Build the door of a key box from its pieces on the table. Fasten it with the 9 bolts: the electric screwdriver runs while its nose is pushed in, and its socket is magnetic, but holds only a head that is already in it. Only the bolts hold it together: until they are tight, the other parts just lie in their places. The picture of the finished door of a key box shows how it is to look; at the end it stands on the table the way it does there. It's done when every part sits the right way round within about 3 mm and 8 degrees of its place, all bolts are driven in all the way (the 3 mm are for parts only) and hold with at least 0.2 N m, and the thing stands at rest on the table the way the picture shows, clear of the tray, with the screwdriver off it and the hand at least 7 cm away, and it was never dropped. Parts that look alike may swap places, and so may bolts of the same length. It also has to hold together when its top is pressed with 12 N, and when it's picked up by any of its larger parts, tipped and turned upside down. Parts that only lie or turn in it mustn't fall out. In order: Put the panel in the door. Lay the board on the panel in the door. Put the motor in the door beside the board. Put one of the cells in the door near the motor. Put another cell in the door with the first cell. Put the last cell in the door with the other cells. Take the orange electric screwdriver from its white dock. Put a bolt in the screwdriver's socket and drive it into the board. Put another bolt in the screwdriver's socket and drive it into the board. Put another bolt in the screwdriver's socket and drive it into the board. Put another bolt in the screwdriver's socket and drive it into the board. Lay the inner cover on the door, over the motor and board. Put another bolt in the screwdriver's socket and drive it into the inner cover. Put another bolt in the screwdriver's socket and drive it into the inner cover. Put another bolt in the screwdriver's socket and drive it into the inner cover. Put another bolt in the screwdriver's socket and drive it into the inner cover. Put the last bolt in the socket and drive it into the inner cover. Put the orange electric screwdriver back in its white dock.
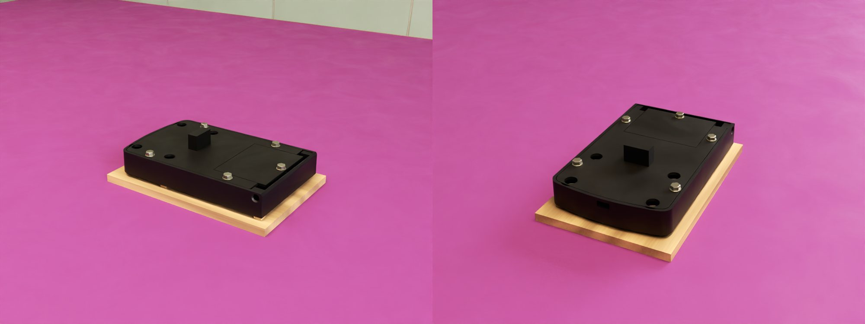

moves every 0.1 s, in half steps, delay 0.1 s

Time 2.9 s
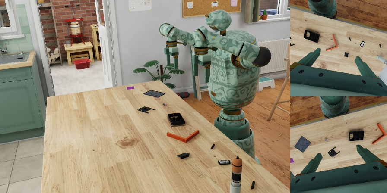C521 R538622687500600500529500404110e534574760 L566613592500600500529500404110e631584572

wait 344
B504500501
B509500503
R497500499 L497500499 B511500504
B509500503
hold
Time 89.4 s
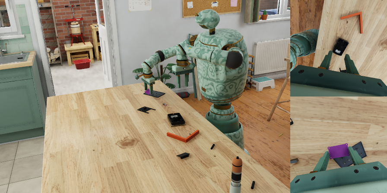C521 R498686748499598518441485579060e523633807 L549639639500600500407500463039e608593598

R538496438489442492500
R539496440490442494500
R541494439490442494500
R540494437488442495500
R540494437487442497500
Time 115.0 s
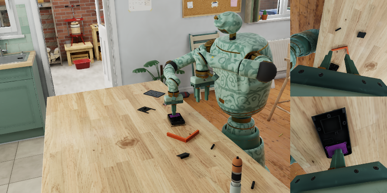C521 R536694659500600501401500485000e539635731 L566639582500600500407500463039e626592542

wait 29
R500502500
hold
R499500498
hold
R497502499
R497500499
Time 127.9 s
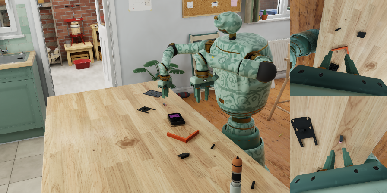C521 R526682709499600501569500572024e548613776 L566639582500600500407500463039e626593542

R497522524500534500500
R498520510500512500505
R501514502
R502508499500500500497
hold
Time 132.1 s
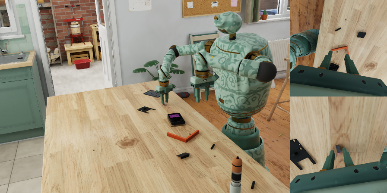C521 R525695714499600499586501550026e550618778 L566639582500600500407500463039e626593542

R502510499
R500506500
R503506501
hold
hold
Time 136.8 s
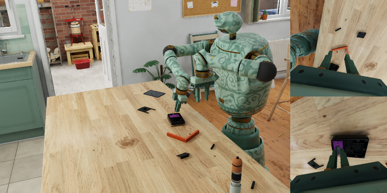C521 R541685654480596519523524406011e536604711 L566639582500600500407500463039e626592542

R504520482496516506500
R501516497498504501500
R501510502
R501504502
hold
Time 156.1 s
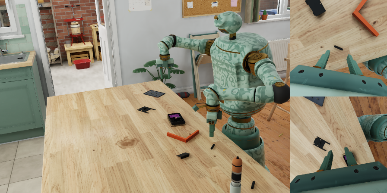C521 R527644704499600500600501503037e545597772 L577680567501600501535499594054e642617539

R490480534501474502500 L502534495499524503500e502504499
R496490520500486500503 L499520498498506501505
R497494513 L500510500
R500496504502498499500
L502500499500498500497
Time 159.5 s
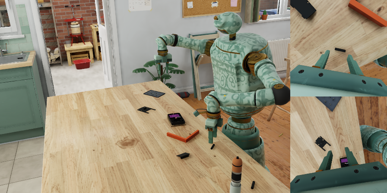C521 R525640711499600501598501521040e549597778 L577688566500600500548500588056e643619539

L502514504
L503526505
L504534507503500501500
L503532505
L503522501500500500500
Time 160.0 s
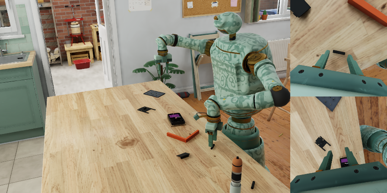C521 R525640711499600501598501521040e549597778 L578694567500600501548499587056e642621539

L501514502
L501510502
L502508499
L502504499
hold
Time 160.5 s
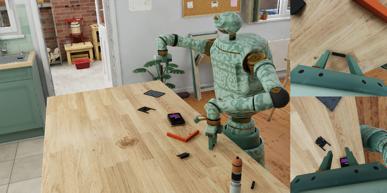C521 R525640711499600501598501521040e549597778 L578698567501600501548499587056e642623539

hold
L500500500500500500460
L500500500500500500460
L500500500500500500460
L501500502500500500490
L501500502500500500490
L500500500500500500490
hold
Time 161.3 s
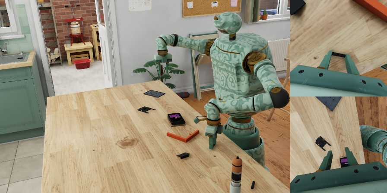C521 R525640711499600501598501521040e549597778 L578698567501600501548499587042e641623540

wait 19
L500494500
L500482500
L497466508500494500500
L493452521500484500500
L481456539500468500500
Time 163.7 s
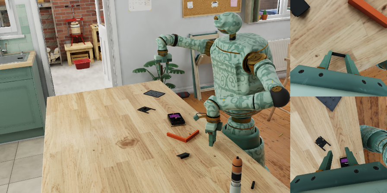C521 R525640711499600501598501521040e549597778 L577693569500600501545499589042e642622539

L469476558500452500500
R500500500 L462492566499442498500
L463494568499438498500
L464492567500438500500
L465492569501436502500
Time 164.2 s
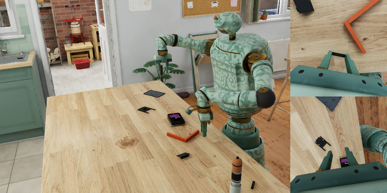C521 R525640711499600501598501521040e549597777 L568687585501600501496499600042e628623542

L467496568500436500500
L465496569500438500500
L465494569500438500500
L466494571500436500500
L465494569498436501500
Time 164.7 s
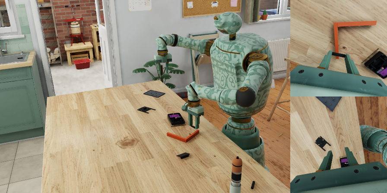C521 R525640711499600501598501521040e549597777 L558686604500600501440500580042e609624550

L465492569498438501500
L464492570501438502500
L464496570501436502500
L464496567501436502500
L464494567500438500500
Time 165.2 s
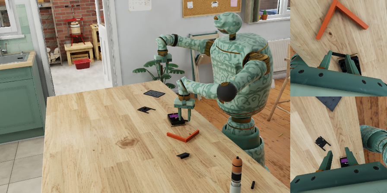C521 R525640711499600501598501521040e549597777 L547685623500600500405500531042e591622564

L467498564500442500500
L472508559501448502500
L480514541501462502500
L494518519501482502500
L502516504
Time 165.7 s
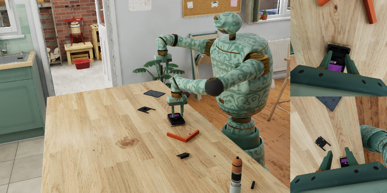C521 R525640711499600501598501521040e549597777 L540687637500600499401500486042e580620579

L502510499
L502506499
hold
hold
hold
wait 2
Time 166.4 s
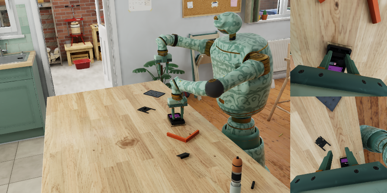C521 R525640711499600501598501521040e549597778 L540689637500600500401500486042e581622579

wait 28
L500502500499500503500
L500508500499500512500
L500514500499500516500
L500516500499500512500
L502512499
L502506499
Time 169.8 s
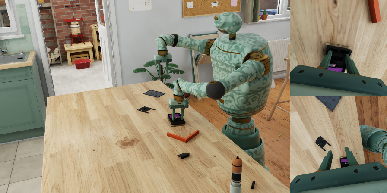C521 R525640711499600501598501521040e549597778 L540692637491600499401491486042e582625578

L503502501499500498500
L500500500501500493500
L500502500502500490500
L500502500502500490500
L502504499502500490500
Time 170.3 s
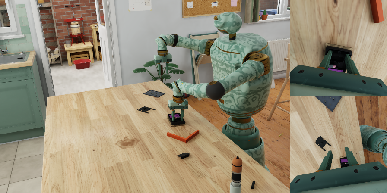C521 R525640711499600501598501521040e549597778 L540693637495600499401495486042e582625578

hold
hold
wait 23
L502504499
L502498499
L502492499
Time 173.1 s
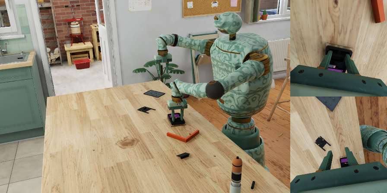C521 R525640711499600501598501521040e549597778 L540693637499600500401499486042e581625579

L502488499
L502486499
L500488500
L500490500
L500490500
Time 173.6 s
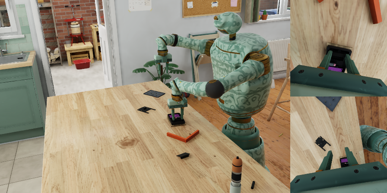C521 R525640711499600501598501521040e549597778 L540690637500600500401500486042e581623579

L501492502
L501496502
hold
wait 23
L500500500
L500506500499500507500
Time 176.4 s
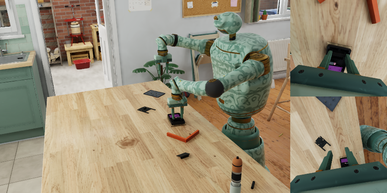C521 R525640711499600501598501521040e549597778 L540689637500600500401500486042e581622579

L501514502497500517500
L501516502498500514500
L500514500
L502510499
hold
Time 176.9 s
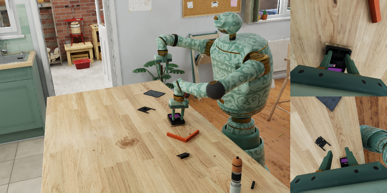C521 R525640711499600501598501521040e549597778 L540692637491600499401491486042e582625578

L503502501500500496500
L503504501502500490500
L503506501503500487500
L503508501501500488500
L503508501500500491500
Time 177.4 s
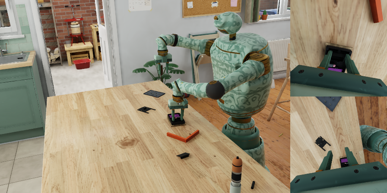C521 R525640711499600501598501521040e549597777 L540692637496600500401496486042e581625578

hold
hold
hold
hold
hold
hold
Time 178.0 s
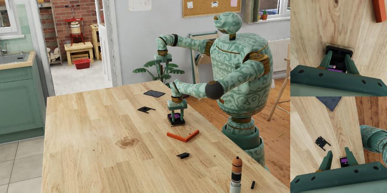C521 R525640711499600501598501521040e549597777 L540694638500600500401500486042e581625580

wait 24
L500500500500500500514
L500498500500500500504
L502498499
hold
L502498499
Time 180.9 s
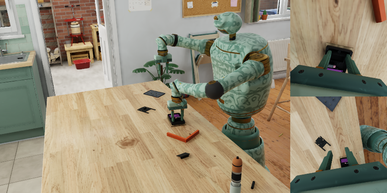C521 R525640711499600501598501521040e549597778 L540693638500600500401500486046e581625580

L500498500
hold
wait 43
L502494499
L502486499
L500472500
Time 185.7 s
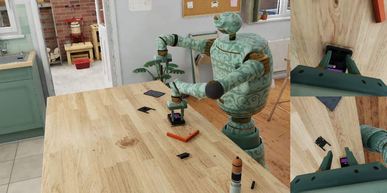C521 R525640711499600501598501521040e549597778 L540693637500600500401500486046e581625579

L500458500
L504448494
L509440482500498500500
L520452456500492500500
L534478429499486498500
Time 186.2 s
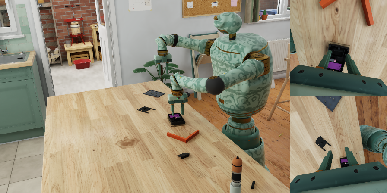C521 R525640711499600501598501521040e549597778 L541681636499600500401499485046e581617576

L541498412499482498500
L544502404499482498500
L543502402499482498500
L540502401500482500503
L540504401500482500500
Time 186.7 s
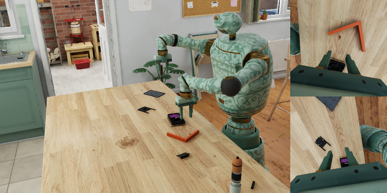C521 R525640711499600501598501521040e549597778 L551678612500600500405500470046e596613557

L542502401499482498500
L543500402499484498500
L544502404499482498500
L543502407499482498500
L541502408499482498500
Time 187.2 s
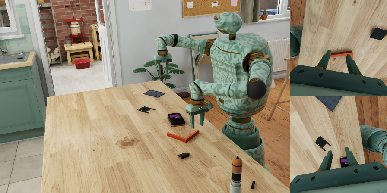C521 R525640711499600501598501521040e549597778 L563679585500600500411500454049e620613543

L541502408499482498500
L540502406500484500500
L540502406500484500500
L540502406497482499504
L540504406497482499500
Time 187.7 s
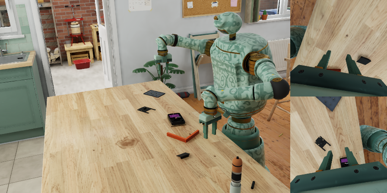C521 R525640711499600501598501521040e549597778 L574680560500600501420500440049e642611538

L539506404500482500500
L540504406500482500500
L542502405498482501500
L542502405498482501500
L541500408500482500500
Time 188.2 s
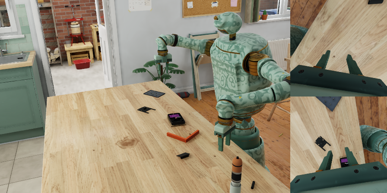C521 R525640711499600501598501521040e549597778 L585681533500600500431500427053e656610538

L540500406499482498500
L544502404497484499500
L544504406498484501500
L543504407498482501503
L536508417497484499500
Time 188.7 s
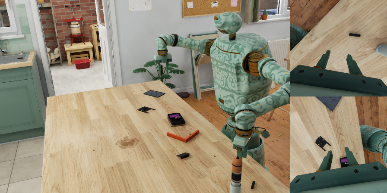C521 R525640711499600501598501521040e549597778 L597682507500600501444501417053e660609538

L530516431497488499500
L520520454498492501500e479502497
Re500504500 L506522481
L498516496
L496510502
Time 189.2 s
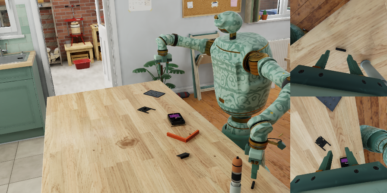C521 R525640711499600501598501521040e549597777 L604686491500600500453500412056e656610538

hold
hold
hold
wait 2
L500500500
hold
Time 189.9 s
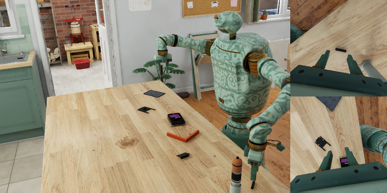C521 R525640711499600501598501521040e549597777 L604687492500600500453500412056e655611538

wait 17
L500500500
L499508498
L498516496
L497526495
L496534493498500501500
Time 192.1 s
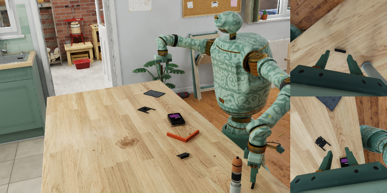C521 R525640711499600501598501521040e549597777 L603690491500600500453500412056e654612538

L497530495
L498522496
L502514499
L502508499
L502506499
